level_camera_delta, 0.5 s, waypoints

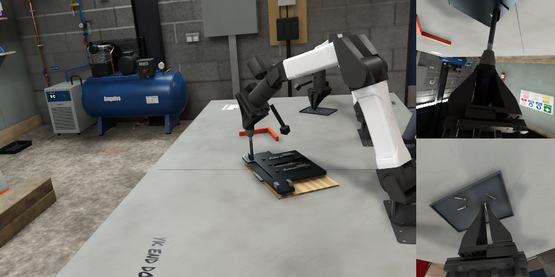R 451 525 1859, 0 100 -1, -56 1 83, 8. L 95 395 1267, -48 63 61, -79 -1 -61, 30. Camera 540, -3 32 95, 100 10 0

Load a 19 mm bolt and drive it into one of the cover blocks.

R499500501501500500492 L500500500500500500490
